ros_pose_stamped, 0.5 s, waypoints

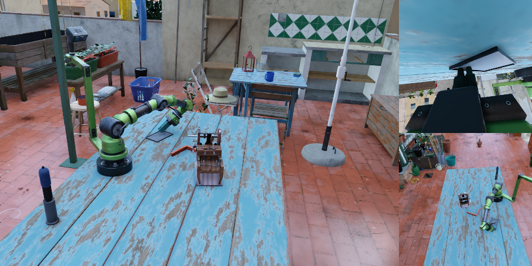R 398 269 21, -72 18 -66, -25 -97 0, 6. Camera -461 -1364 811, 53 75 -40, 83 -56 4
pose: {position: {x: 0.3976, y: 0.2689, z: 0.0215}, orientation: {x: -0.905, y: 0.114, z: 0.407, w: 0.050}}
gripper: {position: 0.0058}

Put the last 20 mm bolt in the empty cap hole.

pose: {position: {x: 0.4084, y: 0.1088, z: 0.1112}, orientation: {x: -0.964, y: 0.168, z: 0.208, w: -0.008}}
gripper: {position: 0.0000}
